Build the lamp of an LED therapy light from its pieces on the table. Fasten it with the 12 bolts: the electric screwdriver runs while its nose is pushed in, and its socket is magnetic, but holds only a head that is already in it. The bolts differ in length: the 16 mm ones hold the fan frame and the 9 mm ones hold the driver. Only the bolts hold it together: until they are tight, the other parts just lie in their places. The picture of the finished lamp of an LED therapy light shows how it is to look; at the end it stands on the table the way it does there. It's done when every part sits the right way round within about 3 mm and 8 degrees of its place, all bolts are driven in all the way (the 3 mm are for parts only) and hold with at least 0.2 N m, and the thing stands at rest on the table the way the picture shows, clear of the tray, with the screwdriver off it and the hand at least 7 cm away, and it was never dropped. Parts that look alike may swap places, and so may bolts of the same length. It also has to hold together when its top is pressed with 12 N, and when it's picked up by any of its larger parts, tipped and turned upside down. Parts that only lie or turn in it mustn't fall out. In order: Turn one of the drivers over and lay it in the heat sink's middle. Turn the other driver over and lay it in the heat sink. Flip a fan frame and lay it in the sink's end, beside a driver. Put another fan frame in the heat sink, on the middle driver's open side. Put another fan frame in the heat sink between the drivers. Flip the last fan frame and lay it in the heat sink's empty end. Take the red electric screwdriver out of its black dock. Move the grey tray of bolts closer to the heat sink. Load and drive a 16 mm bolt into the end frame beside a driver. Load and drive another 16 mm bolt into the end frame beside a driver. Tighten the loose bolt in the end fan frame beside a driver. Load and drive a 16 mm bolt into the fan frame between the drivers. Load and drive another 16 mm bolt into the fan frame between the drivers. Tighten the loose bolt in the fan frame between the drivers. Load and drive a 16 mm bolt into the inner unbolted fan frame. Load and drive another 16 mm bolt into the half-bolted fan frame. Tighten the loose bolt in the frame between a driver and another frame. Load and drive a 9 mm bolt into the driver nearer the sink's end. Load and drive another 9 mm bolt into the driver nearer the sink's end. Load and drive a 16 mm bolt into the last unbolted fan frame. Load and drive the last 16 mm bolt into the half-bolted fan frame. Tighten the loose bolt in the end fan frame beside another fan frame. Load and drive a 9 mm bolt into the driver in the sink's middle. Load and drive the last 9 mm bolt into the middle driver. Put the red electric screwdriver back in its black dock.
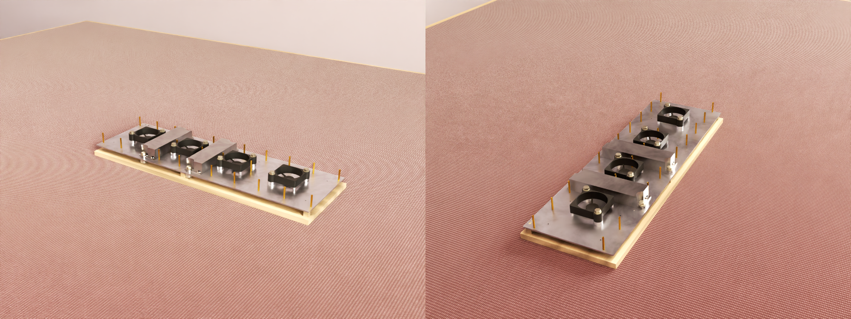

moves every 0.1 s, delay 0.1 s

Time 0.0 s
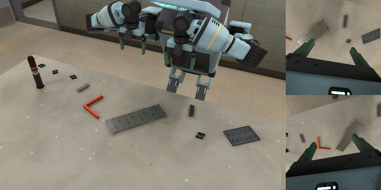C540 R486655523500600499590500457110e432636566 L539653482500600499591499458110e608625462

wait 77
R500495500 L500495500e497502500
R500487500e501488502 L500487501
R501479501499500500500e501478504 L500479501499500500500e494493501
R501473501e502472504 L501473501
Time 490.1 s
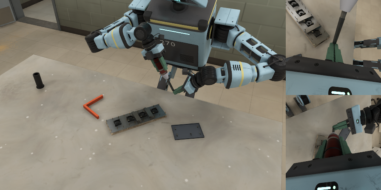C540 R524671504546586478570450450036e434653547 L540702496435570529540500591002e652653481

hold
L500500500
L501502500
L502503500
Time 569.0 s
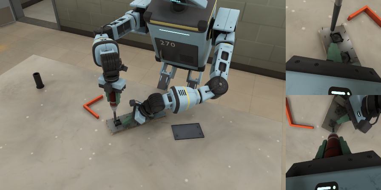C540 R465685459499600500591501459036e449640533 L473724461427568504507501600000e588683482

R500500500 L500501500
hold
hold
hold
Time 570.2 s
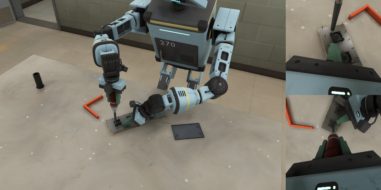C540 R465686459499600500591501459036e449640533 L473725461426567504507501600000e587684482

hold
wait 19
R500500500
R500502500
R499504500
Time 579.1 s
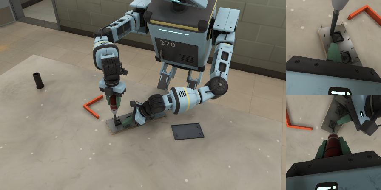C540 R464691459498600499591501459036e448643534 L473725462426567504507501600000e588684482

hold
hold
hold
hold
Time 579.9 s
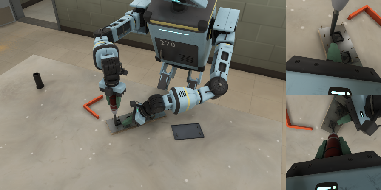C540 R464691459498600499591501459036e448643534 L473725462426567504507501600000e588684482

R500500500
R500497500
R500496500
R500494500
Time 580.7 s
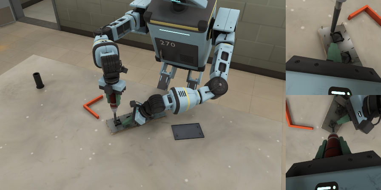C540 R464687459498600500591501459036e448641534 L473725461426567504507501600000e588684482

R500493499
L501506500
hold
R500499500 L501505500
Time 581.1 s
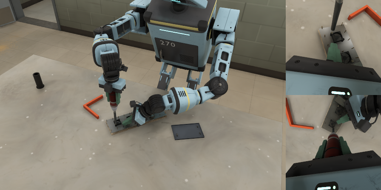C540 R465685459499600500591501459036e448640534 L473725461426567504507501600000e588684482

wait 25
L501503500
L502494500
L505485499501499499514
L513479498503497497508
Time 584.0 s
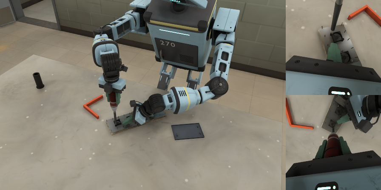C540 R464686459499600500591501459036e448640534 L474722461426567504506500600000e589683481

R501497500 L524482497507493494500
R502490500 L533490495513486489500
R506483503500500499500 L540498493518480485500
R518485513498502496500 L543500492520476483500
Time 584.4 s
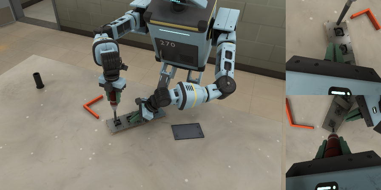C540 R466682459499600500591501459036e448638534 L488717459436577503485484598006e597679477

R530491524497503493500 L543501492519474482500
R537494530496503491500 L544501492517472482500
R539494531497503490500 L545501491515471482500
R541495530497504489500 L545501492514470482500
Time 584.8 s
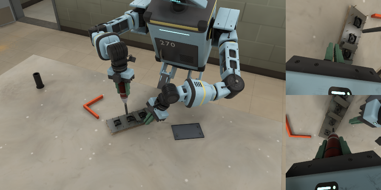C540 R480679471511599493589487456036e439642541 L507718455457590502442471576006e605675475

R541495529497504490500e486508512 L544500493512470482500
R540494530497503490500 L544500493510469482500e512489495
R539493531497503489500 L544500492508468483500
R539492531497503489500 L542498490505468483500
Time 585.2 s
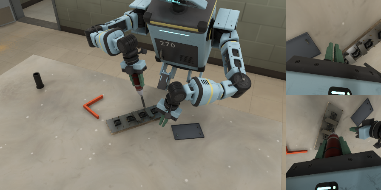C540 R498676483525596487583472452036e434644546 L526717451480598502409481536006e610670473

R539496531498503489500 L541504492504471484500
R540493530497503489500 L532508493502477487500
R538492530497503490500 L522515495501483491500
R533493527498503491500 L511515498500491495500
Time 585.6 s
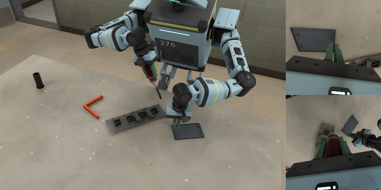C540 R515674496538590481576458450036e432649548 L540721448499600501400499501006e614670473

R527495522499502492500 L504511499
R520496515499501495500 L500507500
R513497509499501497500 L499504500
R507497504500501498500 L499502500
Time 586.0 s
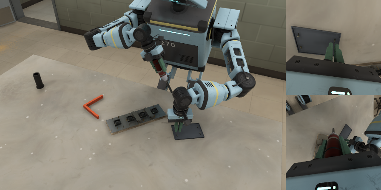C540 R524672503545587479571451449036e433650547 L541724448500600501400500498006e614671473

L500502500
L500501500
hold
hold
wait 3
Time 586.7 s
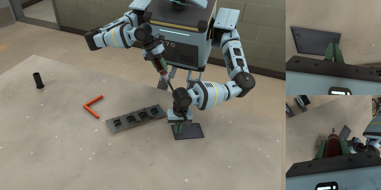C540 R524672503545587479570451449036e433650547 L541725448500600501400500499006e613671473

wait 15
L500502500
L500505500500501499500
L499506501499501499500
L499505501499501500500
L500505500
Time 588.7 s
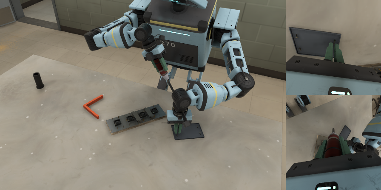C540 R524672503545587479570451449036e433650547 L540727448501600500400501500006e613672473

L500505500
L500505500
L500506500
L500506500
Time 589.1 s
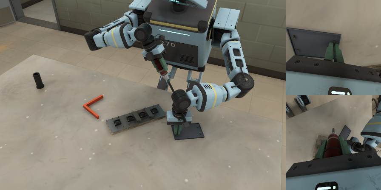C540 R524672503545587479570451449036e433650547 L541729448501600500400501500006e613673474

L500505500
hold
L500500500
hold
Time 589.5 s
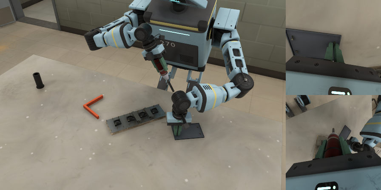C540 R524672504545587479570451449036e433650547 L540730448501600500400501500006e613674474

hold
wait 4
L500500500500500500494
hold
hold
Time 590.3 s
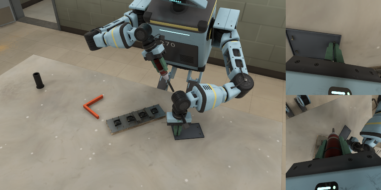C540 R524672503545587479570451449036e433650547 L540730448501600500400501500002e613673474

hold
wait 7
L500495500
L500487500
L500476501500502501500
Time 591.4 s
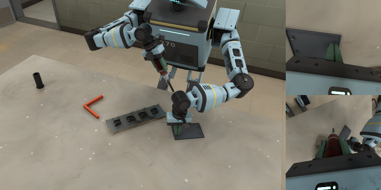C540 R524672503545587479570451449036e433650547 L540728448501600500400501500002e613672473

L500469504501504502500
L501473511502513505500
L503486520503525511500
L504495527503531515500
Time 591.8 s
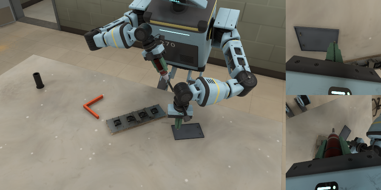C540 R524672503546586479570451449036e433650547 L541717451495600502401495515002e619670473

L505497529502533516500
L504497528500533517500
L503497528498533519500
L504497528496532519500
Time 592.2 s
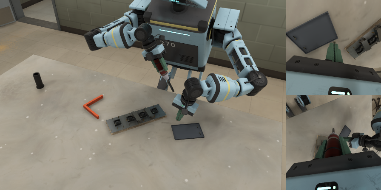C540 R524672503546586479570451449036e433650547 L542716464474596511424472559002e633672477

L505498528495532520500
L504497528493531521500
L505496527491530521500
L505495528489528521500
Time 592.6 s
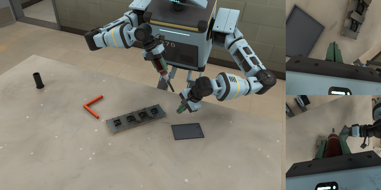C540 R524672503546587479570451449036e433650547 L544715476454586520470463588002e646674484

L505495528488527522500
L506495528487527523500
L505494528485525524500
L500492526486521522500
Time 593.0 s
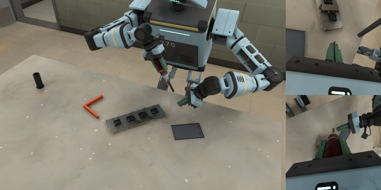C540 R524672503546587479570451449036e433650547 L547712488437572528519479596002e658674492

L493489523489516517500e508500507
L489489517493510511500
L490491509
L494495504499501501500
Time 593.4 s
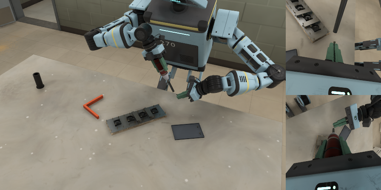C540 R524672503545587479570451449036e433650547 L544708497428561532540499591002e659675493

L497497501
L499498500
L499498500
hold
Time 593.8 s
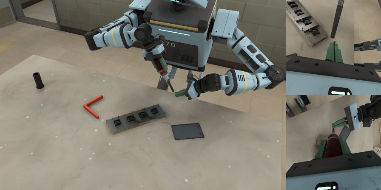C540 R524672503545587479570451449036e433650547 L542707497428561532541500591002e658675493

hold
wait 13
L499499499
L498499498
L497498497
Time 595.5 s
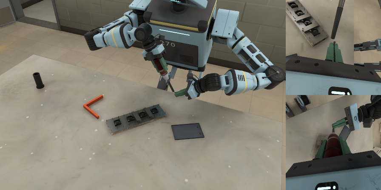C540 R524672503545587479570451449036e433650547 L542706497428561532541500591002e658675492

L497497497
L497497497
L498496499
L499496500
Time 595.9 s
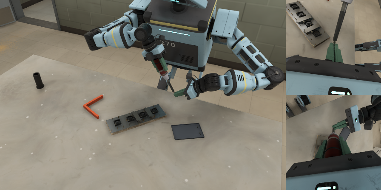C540 R524672503545587479570451449036e433650547 L541705496428561532541500591002e656676491

L499496501
L498496501
L497495501
L497495502
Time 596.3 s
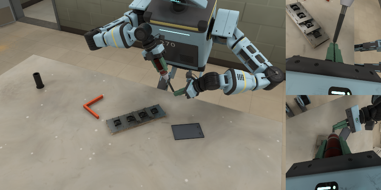C540 R524672503545587479570451449036e433650547 L540704496428562532540500591002e656675491

L497494502
L497494502
L497494502
L497495502
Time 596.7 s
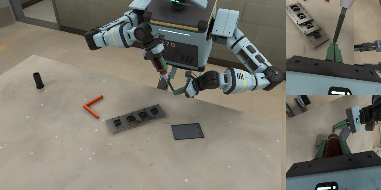C540 R524671504546586479570450449036e433650547 L540702496429562532540500592000e655675490

hold
hold
R501504500
R501502500
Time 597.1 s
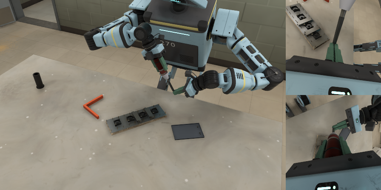C540 R524671503546586479570450449036e433650547 L539702497429562532540500591002e655675490

L500499500
L501501500
L502503499
L502503499
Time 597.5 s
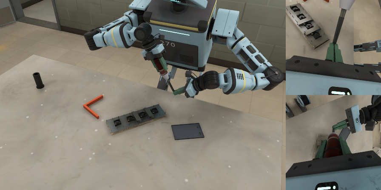C540 R524672503546586479570450449036e433650547 L540703496428562532541500591002e656676491

hold
R499499500
hold
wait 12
L500501500500500500514
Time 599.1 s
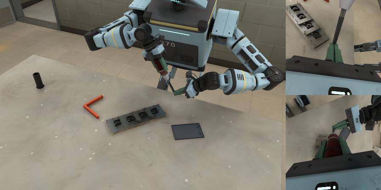C540 R524672503546586479570450449036e433651547 L540703496428561532541500591002e656676491

L500501500500500500509
hold
hold
R499498500 L501499499
R493496497500500501500 L504498495
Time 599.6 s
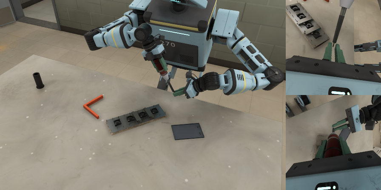C540 R524672503545587479570451449036e433650547 L540704496428561532541500591011e656676491

R485496493501499503500 L502497490
R474500486502498506500 L484502484500500499500
R465504479502497509500 L465507480499500498500
R460507474503496511500 L455509478
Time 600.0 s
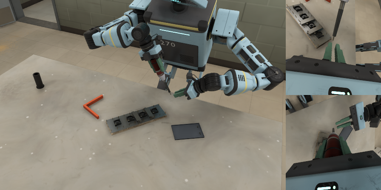C540 R516672499540590482575457449036e432648548 L536704491428562532541500591011e648679487

R459508474503496511500 L455510477499500499500
R458508474503497511500 L456510478499500498500
R456507473503497512500 L455509479
R456506472503496512500 L455509479499499499500e452501488
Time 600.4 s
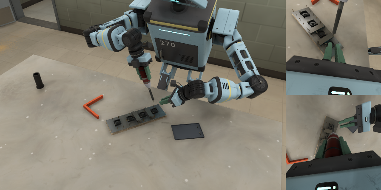C540 R497676488525596488583473452036e433645547 L517708481430564532541500591011e627684481

R457506472503496511500 L455509478499499499500
R457506473503496511500 L455508477499499499500
R459506475504496511500 L455508477499500498500
R464505478503496510500 L454509477
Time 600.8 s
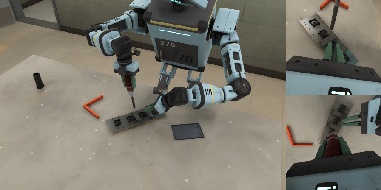C540 R478679476509599495589490456036e437641543 L497712472431565531541499591011e605683478

R472504481502497508500 L455510477498499499500
R482506488501498505500 L460509479498499499500
R491506494501499503500 L466508483499499499500
R498504498 L477508492
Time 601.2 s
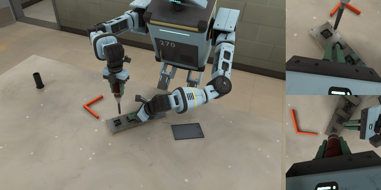C540 R467682469499600499591500459036e440640540 L478716463433567531541500591011e582678481

L487509498
hold
R500498500 L499502500
hold
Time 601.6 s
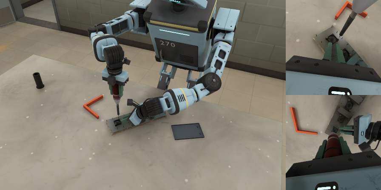C540 R467683469499600500591501460036e440641540 L473719462433567530541500591011e578678482

hold
hold
hold
hold
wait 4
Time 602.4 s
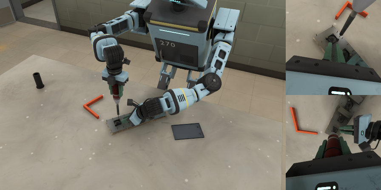C540 R467683469499600500591501460036e440640540 L473719462433567530540500592011e578678482

hold
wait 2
L500500500500500500489
R501501499 L500503500
R501504498 L500507500
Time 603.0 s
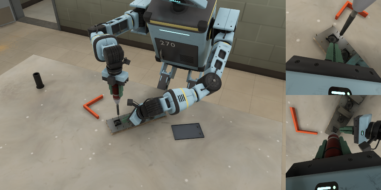C540 R467683469499600500591501460036e440641540 L473719462433567530540500592000e578678482

R501506499 L500510500
R501506500 L499510500499500500500
R500504500 L499509500
L500508501
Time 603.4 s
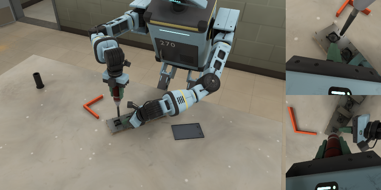C540 R468686468499600500591501460036e440642540 L473723462433568529541501591000e577679484

L501505501
L500502500
hold
hold
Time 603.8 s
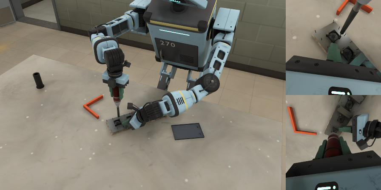C540 R467686468499600500591501460036e440642540 L473725462433568529540501591000e577680484

hold
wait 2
L500501500
L501503500
L500504501
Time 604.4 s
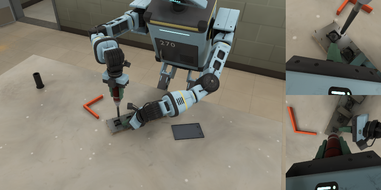C540 R467686468499600500591501460036e440642540 L473725462432568529540501591000e577680484

L500504501
hold
L501505500
hold
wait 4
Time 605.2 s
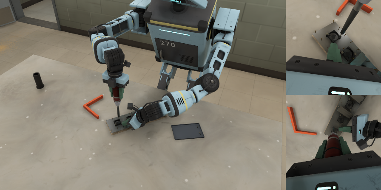C540 R468686468499600500591501460036e440642540 L473725462432567529541501591000e576680484

hold
hold
hold
hold
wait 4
